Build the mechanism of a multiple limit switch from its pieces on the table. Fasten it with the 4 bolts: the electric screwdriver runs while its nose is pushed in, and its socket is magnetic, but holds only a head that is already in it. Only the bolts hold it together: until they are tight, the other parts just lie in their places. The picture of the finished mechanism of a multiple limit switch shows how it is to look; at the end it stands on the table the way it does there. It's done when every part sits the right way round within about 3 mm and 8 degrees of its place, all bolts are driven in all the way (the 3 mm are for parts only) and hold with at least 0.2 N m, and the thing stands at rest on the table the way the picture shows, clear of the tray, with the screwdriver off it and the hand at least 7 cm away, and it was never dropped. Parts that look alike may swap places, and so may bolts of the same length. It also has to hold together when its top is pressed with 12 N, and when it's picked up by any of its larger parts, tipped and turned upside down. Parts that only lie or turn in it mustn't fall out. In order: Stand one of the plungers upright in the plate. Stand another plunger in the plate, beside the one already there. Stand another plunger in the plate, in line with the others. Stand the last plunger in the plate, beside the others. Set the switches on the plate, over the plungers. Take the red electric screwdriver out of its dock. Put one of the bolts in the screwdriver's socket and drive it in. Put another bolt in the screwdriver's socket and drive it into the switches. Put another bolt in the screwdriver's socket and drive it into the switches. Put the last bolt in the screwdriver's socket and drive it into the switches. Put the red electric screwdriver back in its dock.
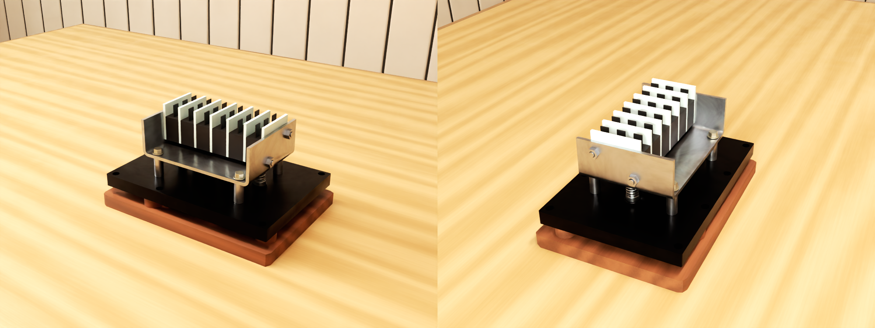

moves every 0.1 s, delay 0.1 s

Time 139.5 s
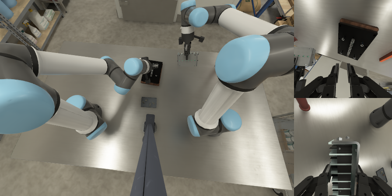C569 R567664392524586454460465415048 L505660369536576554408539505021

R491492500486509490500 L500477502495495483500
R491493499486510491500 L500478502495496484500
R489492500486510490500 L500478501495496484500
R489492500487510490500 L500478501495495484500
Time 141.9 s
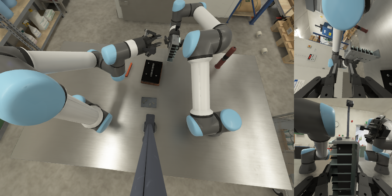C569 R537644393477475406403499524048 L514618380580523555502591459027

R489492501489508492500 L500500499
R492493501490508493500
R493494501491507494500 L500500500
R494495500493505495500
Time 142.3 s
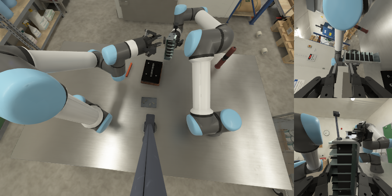C569 R534641394465467413406513533048 L514618379580523555502591459027

R496496500495504496500
R498497500497503498500
hold
hold
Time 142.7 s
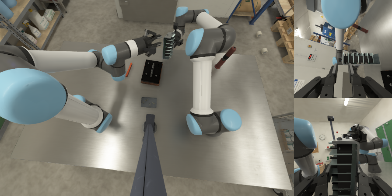C569 R533641394460464416408518536048 L514618380580523555502591459027

hold
hold
hold
R500499500499500501500
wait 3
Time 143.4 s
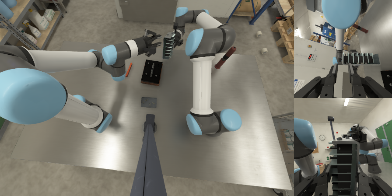C569 R533641394460463416408518536048 L514618380580523555502591459027

hold
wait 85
L502500501500500500495
L507502506
L512504510501500500500
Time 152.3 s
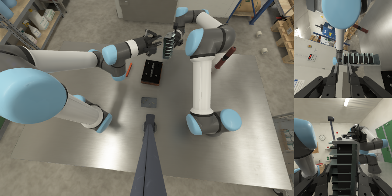C569 R533641394460463416408518536048 L516618381580523555502591459022

L514504511
L514504510501501500500
L514503510
L513503509
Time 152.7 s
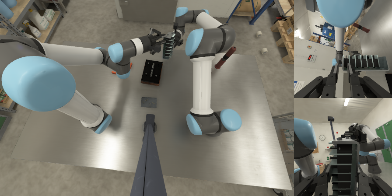C569 R533641394460463416408518536048 L522620385580523555501592460022

L512503509
L511504508
L510502507
L508502505
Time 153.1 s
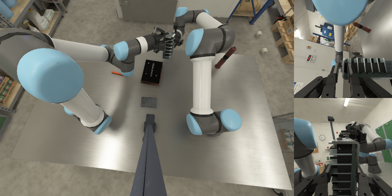C569 R533641394460463416408518536048 L527621389580523555501592460022

L505501503
L501501501500500500478
hold
hold
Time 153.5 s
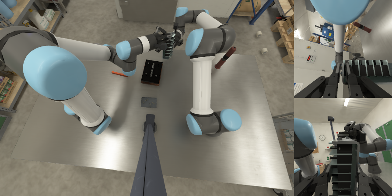C569 R533641394460463416408518536048 L528622389580523555502592460005

hold
L500499500
hold
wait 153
R500500500500500499522
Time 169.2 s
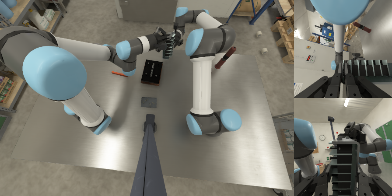C569 R533641394460463416408518536048 L528622389580523555501592460005

hold
hold
hold
hold
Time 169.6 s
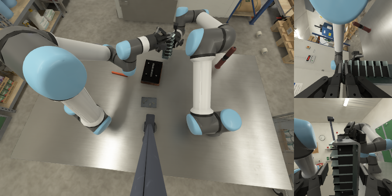C569 R533641394460463416409518536070 L528622389580523555501591460005

hold
R502502504
R505506513
R510511524
R515514532
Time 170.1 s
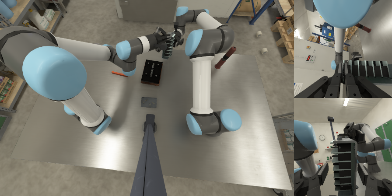C569 R535643399460464416409518536070 L528622389580523555501592460005

R516511534501502498500
R512503529502505494500
R508493522503507491500
R505488516503509488500
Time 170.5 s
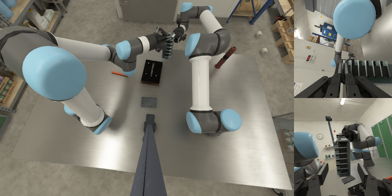C569 R541645412452470417412524542070 L528622389580523555501592460005

R503484513504511486505 L499498501501498499500
R502484513505512485500 L497497503500495499500
R502484513506511485500 L495496506499491498500
R501483513506511485500 L494494509498488497500
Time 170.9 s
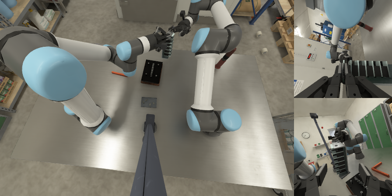C569 R542637419434490426429539558076 L526621392575522562507591459005

R501483512506511486500 L493495511498485498500
R501483511506511486500 L492494513497483498500
R501483512506512485500 L491493512497482497500
R501483512506511485500 L491493511497483497500
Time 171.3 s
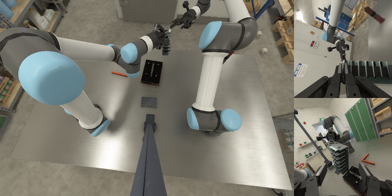C569 R542631423424508436446547570076 L523619396561524576518589458005

R499484510506510486500 L491493512498482497500
R494490506505509488500 L492494512498482497500
R488495499504508491500 L492493512498482496500
R484500492502505494500 L492494511497483497500
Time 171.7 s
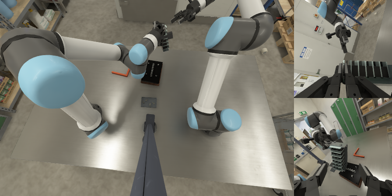C569 R540626426419525447464550579076 L520617402540525588532586461005

R483502490 L491494511497483497500
R484504491501501499500 L492494510498485497500
R489504494 L493495509498487498500
R495501497 L494495506499489498500
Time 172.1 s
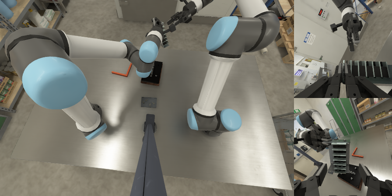C569 R534628422419527449466550580075 L516615406521528594543583466005

L495496504499491498500
R500500500 L497497504499493499500
L498498502500496499500
hold
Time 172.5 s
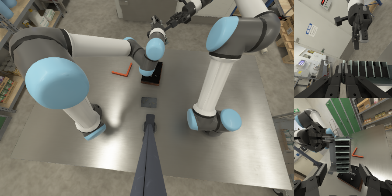C569 R533628422419528449467550580076 L515614408511529595548582469005

L500499500
hold
hold
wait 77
R499500500500500500495
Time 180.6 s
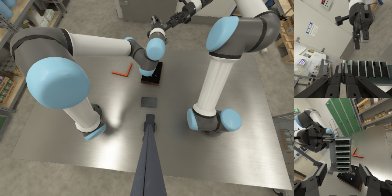C569 R533628422419528449467550580076 L515614408511529595548582469005

R494502496
R488505492500499502500
R484506489499499503500
R483507489499500502500
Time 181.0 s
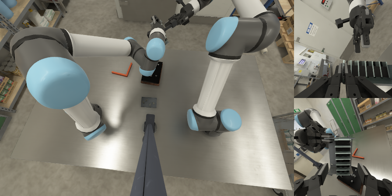C569 R529630419418525448465549579070 L515614408511529595548582469005

R484505489500500501500
R486504491500500501500
R487504492
R488504492
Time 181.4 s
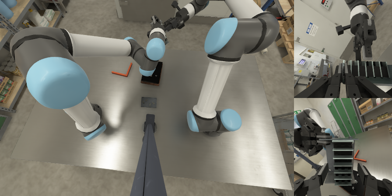C569 R522632415418524448464549579070 L515614408511529595548582469005

R490503493
R491503494
R494501496
R497500499500500500460
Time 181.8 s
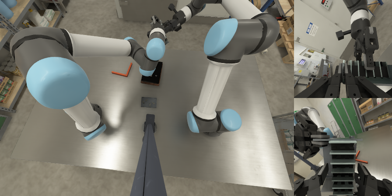C569 R519633412418524448464549579070 L515614408511529595548582469005

R500500500500500500460
R500500500500500500460
R500500500500500500490 L500499500
R500500500500500500490
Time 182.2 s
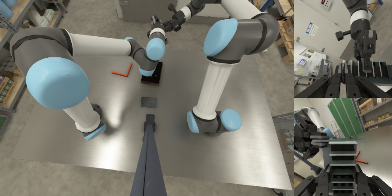C569 R519633412418524448464549579046 L515615408511529595548582469005

R500500500500500500490
hold
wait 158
L500499500500500500516
hold
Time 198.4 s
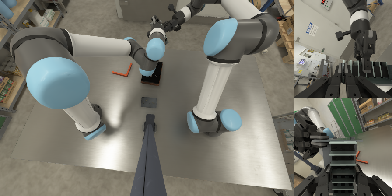C569 R519633412418524448464549579046 L515614408511529595548582469017

hold
hold
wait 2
L500501499
L499498491
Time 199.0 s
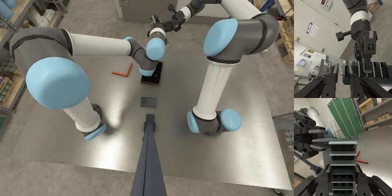C569 R519633412418524448464549579046 L515614408511529595548582469022

L497495481
L496491469
L495491461500501501500
L495495462500504503500
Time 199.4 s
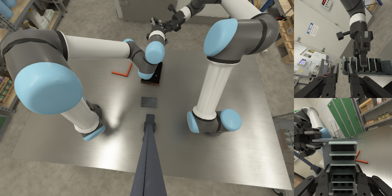C569 R519633412418524448464549579046 L513612398512529595548582469022

L496502470500507506500
L498509480499510509500
R500499499500500500500 L498513485499513512500
R499501498502498499500 L498516487499514512500
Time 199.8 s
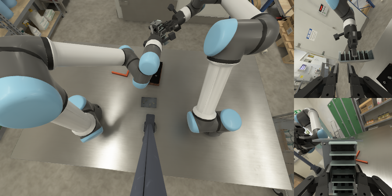C569 R519633412418524448464549579046 L512614386520530593535586464022

R498503497505496498500 L499516486500514512500
R496506495508493498500 L499516485500514512500
R496508492511491497500 L497516486499514512500
R495511489513490496500 L496517487499515512500
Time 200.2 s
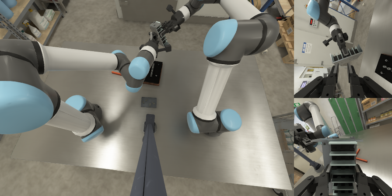C569 R517636411423532444459543580046 L511621380533535587511591459022

R496511489513489495500 L497517487499514512500
R496512491513489495500 L497517487499514512500
R496512491514489496500 L496518487499514512500
R496512490514489496500 L496517487499514511500
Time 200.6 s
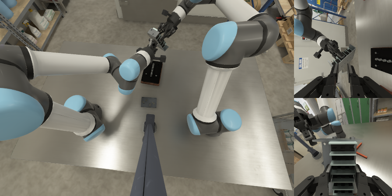C569 R516641406436549440448530580046 L510628374544543579485590459022

R496511489513489495500 L497517487499514511500
R496510489514488495500 L498517486499515512500
R496510489514488495500 L498516485500515512500
R496510490513489495500 L499516486500514512500
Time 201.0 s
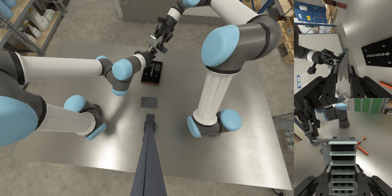C569 R513648400453567443434516573046 L508636367553553567459584466022

R496511490513489495500 L499516487499514512500
R496511490514488496500 L498518486499514513500
R497510490514489496500 L497517486499514512500
R497510490514489495500 L496518486499514512500
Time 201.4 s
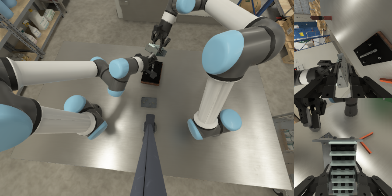C569 R512654396467581451423507563046 L507644361555563555438575477022

R497510491514489495500 L496517486499514512500
R496510492514488495500 L498517485499515512500
R496510491514488496500 L499516485499514512500
R495510490514488495500 L498517485500514512500
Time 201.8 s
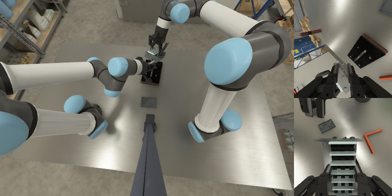C569 R510658393479590463414501552046 L506650356554572544424564489022

R495510491514489495500 L498518485500514512500
R495510492514489495500 L498518485499514512500
R496509492513489496500 L497516486499514512500
R495509491513489496500 L496516486500514512500
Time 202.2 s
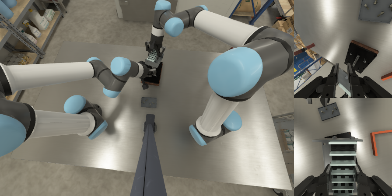C569 R508664389491598480407499536046 L506658349548581533413549507022

R495510491513489496500 L496517485500514512500
R495514493511491496500 L496517485499514512500
R497518495507494497500 L497516486499514512500
R498520497504497499500 L497516487500514512500
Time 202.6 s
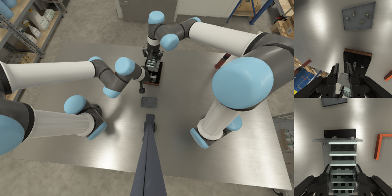C569 R506670386499600497402499522046 L504665343539589524409533526022

R499520498502498500500 L496517487500514512500
R500516499 L496517487499514512500
R501511500 L496517487499514513500
R501505500 L496516486500514512500
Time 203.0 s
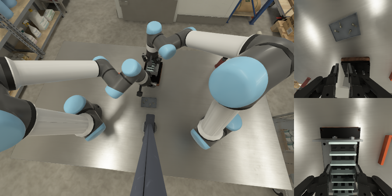C569 R506679385499600499402499519046 L502673337527595516412517545022

L495516486500514512500
L496516487499514512500
L496518488499514512500
L496521489500512510500
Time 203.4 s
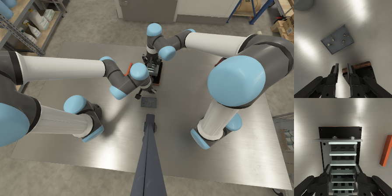C569 R506680385499600499402499519046 L500680332512599512422502563022

L497524490500510509500
L498525493500507506500
L499525496500504503500
L499521498500502501500
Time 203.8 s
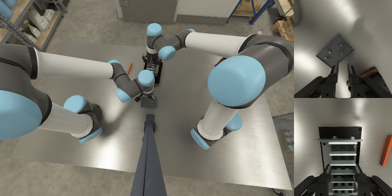C569 R506680385499600499402499519046 L499691328502599511432494573022

L499515499
L499508499
hold
L500500500
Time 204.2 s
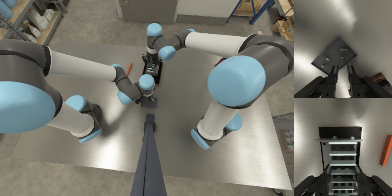C569 R506680385499600499402499519046 L499696327502599511433493574022

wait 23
R499499500
R499501501
R499502501
R500503501
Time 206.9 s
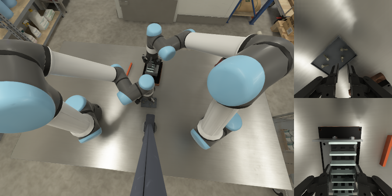C569 R506681385499600499402499519046 L499696327502599511433493574022

R500503500
R500503500
R500503500
R500503500
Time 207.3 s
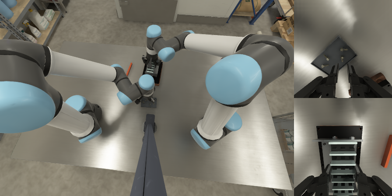C569 R506683385499600499402499519046 L499696327502599511433493574022

R500502500
hold
R500500500500500500500
hold
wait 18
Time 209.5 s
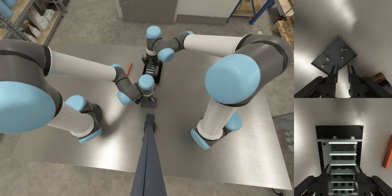C569 R506684385499600500402499519046 L499696327502599511433493574022

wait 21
R500500500500500500518
hold
hold
hold
hold
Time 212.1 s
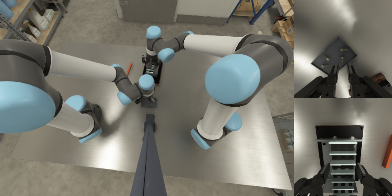C569 R506684385499600500402499519064 L499696327502599511433493574022

hold
R500495500
R500486500
R502474501
R506464501
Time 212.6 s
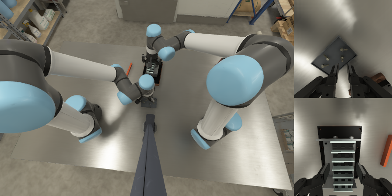C569 R506678385499600500402499519064 L499696327502599511433493574022

R516464501
R531473503499499500500
R543484505
R550489507500499499500
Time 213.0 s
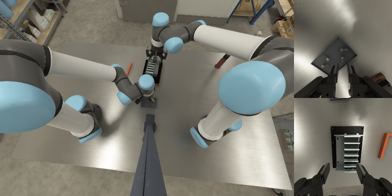C569 R518666386499600499402499518064 L499696327502599511433493574022

R551490508500499499500
R551490509
R551489508500499499496
R550488506
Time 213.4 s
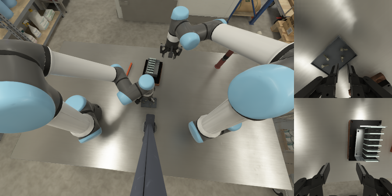C569 R540661390499600500401499517060 L499696327502599511433493574022

R550489505500499499500
R550490505
R550491505499499499500
R550489507
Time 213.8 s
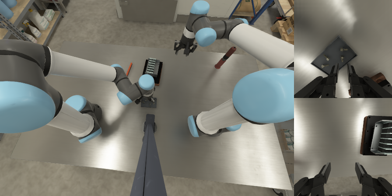C569 R562657392499600500401499515060 L499696327502599511433493574022

R549488507500499499500
R548488506500498499500
R549488506
R552489507
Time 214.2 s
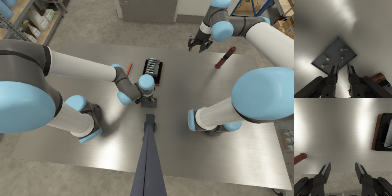C569 R583652395499600500401499513060 L499696327502599511433493574022

R553491507500499499500
R553493505
R551493504500499499500
R550491504
